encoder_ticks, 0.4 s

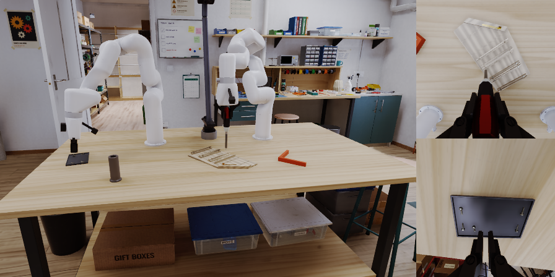R joints 80 -7 -146 144 -10 24 -162, 245 -715 822, 5 -11 -99, 97 25 2, 8. L joints -24 -30 64 129 28 67 25, 330 28 979, 0 1 -100, 0 -100 -1, 28. Camera 1562 -283 1245, -94 17 -30, 17 98 0
2963,1967,388,3684,1937,2316,209,8,1776,1709,2775,3520,2369,2816,2333,28

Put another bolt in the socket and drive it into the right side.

2906,1939,391,3694,1785,2232,283,9,1777,1709,2774,3519,2369,2817,2333,0
